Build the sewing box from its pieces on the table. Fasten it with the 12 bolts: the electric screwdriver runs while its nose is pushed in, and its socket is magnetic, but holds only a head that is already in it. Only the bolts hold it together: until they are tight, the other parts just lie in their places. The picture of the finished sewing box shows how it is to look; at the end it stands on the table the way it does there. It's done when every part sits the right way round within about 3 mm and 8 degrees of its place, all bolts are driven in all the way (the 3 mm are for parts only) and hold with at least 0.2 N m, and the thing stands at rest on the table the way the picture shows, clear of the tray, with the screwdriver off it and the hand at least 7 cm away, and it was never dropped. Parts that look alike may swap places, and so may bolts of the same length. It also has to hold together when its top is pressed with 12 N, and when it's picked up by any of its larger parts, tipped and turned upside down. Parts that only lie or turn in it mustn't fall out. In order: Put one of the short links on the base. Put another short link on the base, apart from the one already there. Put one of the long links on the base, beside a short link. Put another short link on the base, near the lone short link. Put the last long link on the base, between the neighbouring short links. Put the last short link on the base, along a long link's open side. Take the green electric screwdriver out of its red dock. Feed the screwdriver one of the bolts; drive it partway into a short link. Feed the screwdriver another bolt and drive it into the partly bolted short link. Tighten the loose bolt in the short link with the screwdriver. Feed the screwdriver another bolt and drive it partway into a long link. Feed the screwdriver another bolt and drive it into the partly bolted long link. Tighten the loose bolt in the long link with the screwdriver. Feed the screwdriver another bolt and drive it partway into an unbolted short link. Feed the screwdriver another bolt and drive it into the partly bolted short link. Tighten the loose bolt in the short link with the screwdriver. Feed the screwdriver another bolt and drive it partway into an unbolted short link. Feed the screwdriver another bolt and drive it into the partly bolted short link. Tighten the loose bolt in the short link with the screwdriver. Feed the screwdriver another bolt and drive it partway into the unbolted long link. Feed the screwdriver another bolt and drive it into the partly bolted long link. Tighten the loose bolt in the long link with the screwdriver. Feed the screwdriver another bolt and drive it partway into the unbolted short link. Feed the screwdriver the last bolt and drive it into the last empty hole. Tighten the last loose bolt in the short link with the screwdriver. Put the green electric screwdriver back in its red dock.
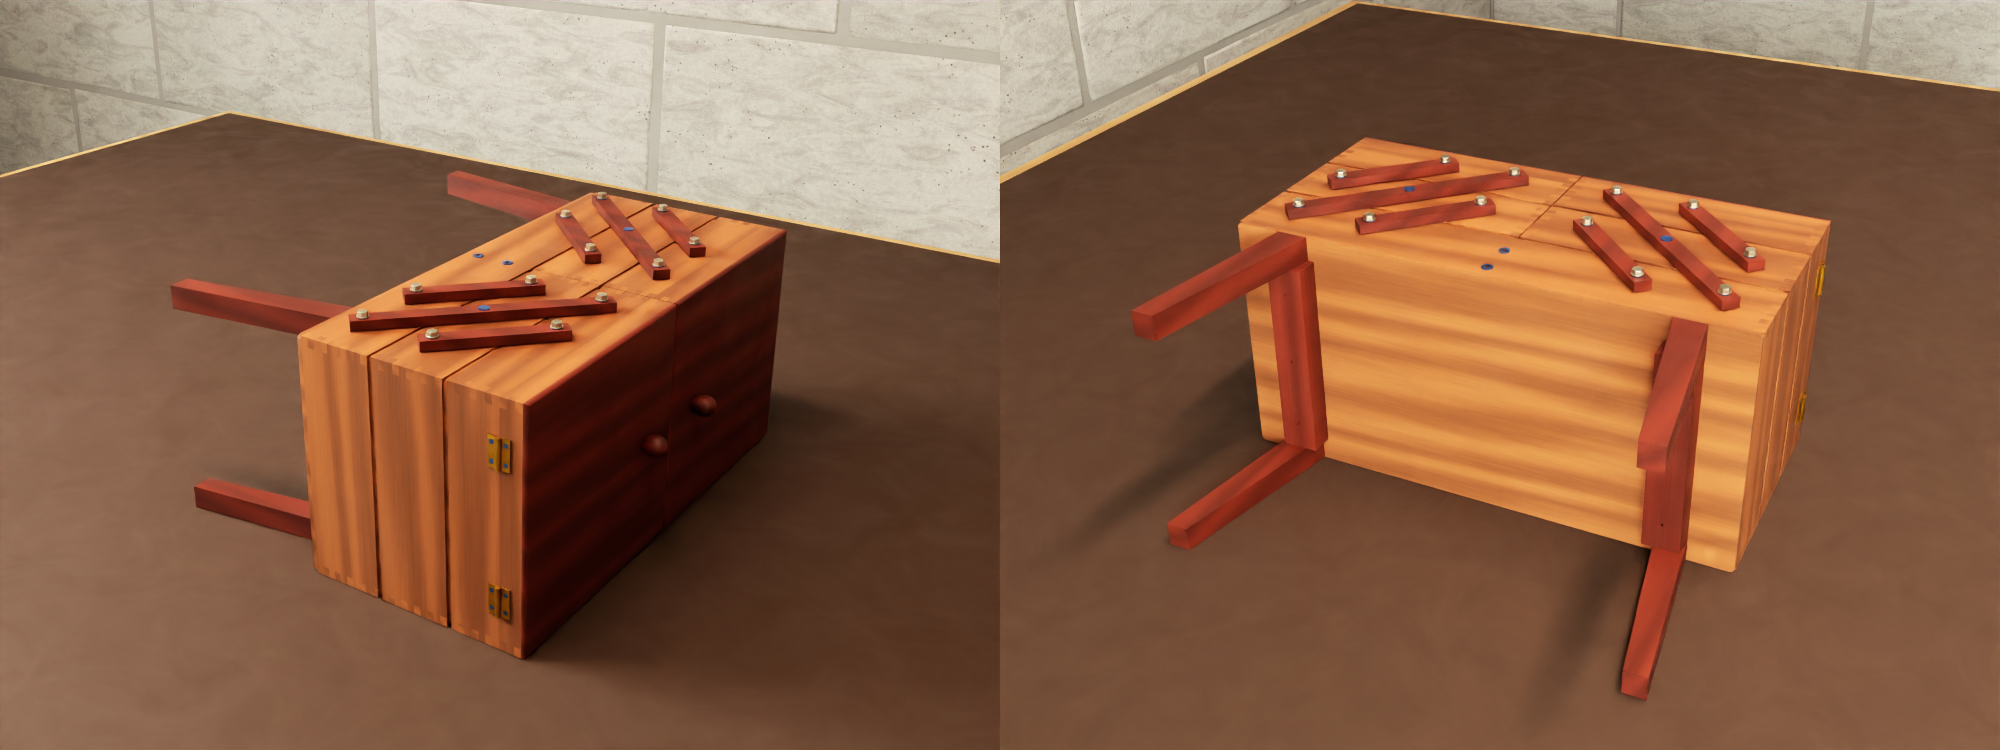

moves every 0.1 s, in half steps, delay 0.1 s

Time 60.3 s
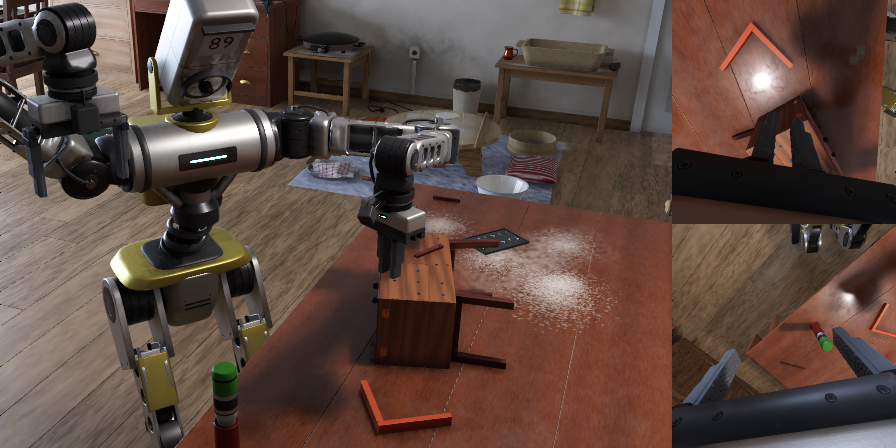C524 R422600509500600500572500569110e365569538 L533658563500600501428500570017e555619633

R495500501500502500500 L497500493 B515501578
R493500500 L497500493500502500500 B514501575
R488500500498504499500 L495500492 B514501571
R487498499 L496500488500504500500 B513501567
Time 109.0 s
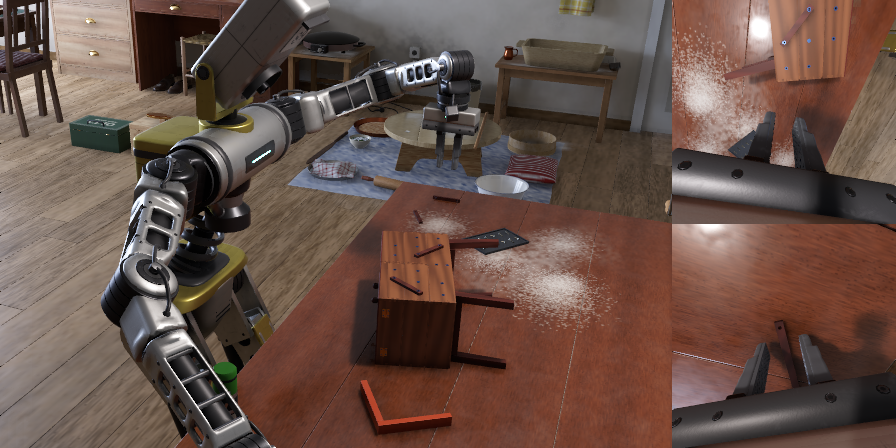C524 R479712434499600500516500401036e438629486 L564641651499600500407499537022e531611710

hold
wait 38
R500504500
R502510501
R502514501
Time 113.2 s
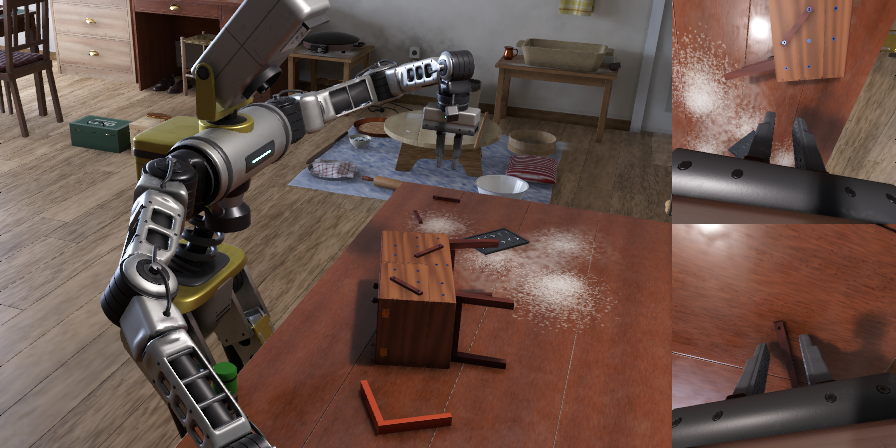C524 R478712434499600500516500401036e438629486 L564641651499600500407499537022e532611710

R501518498
R500514500
R501508503
hold
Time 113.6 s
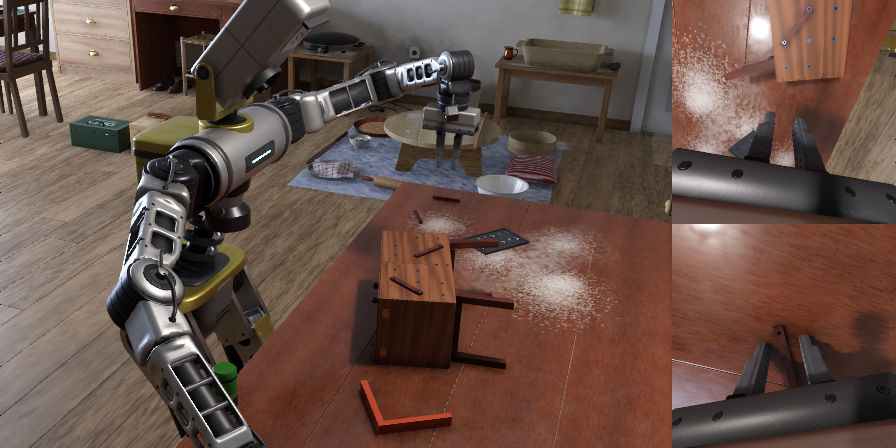C524 R479715434500600500516500401036e439631486 L564641651499600500407499537022e532611710

hold
R500502500500502500464
hold
R500500500
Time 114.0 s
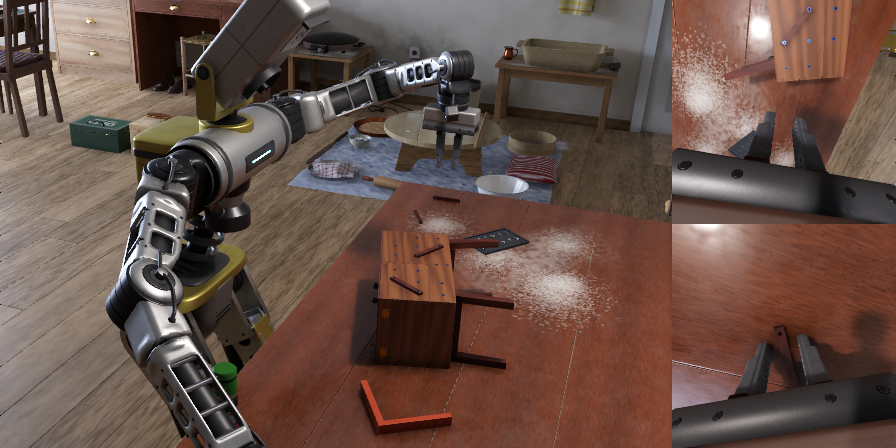C524 R479716434500600500515500401009e439631486 L564641651499600500407499537022e532611710

hold
hold
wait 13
R500498500 L498500496497500501500
R500492500 L494500483491500504500
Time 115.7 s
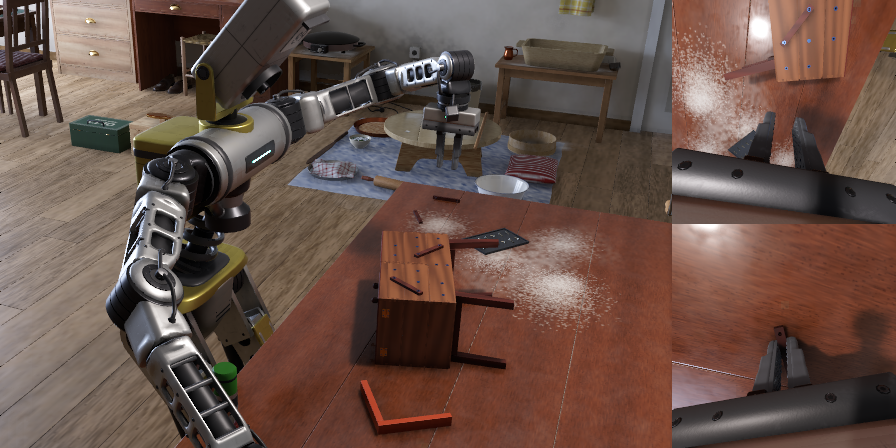C524 R479716434500600500515500401009e439631486 L564641650499600500407500537022e531611710

R503484502500498500500 L487500467479500508500
R507472516500490500500 L478504443461500514500
R516460533500484500500 L471508424448500520504
R523452555500474500500 L467504411441500525500
